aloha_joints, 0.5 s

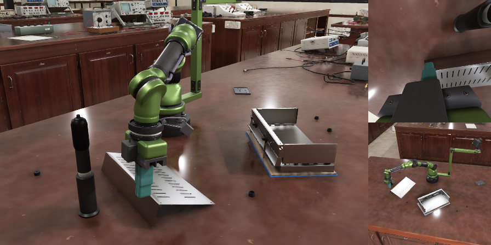R joints 34 56 -38 60 6 82 17, 332 -461 87, -3 -8 -100, -95 32 0, 0. Camera 789 -906 479, -58 74 -35, 79 62 0
[0.598, 0.979, -0.672, 1.052, 0.097, 1.439, 0.304, 0.00]

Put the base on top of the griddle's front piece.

[0.569, 0.998, -0.649, 1.129, 0.150, 1.323, 0.325, 0.00]
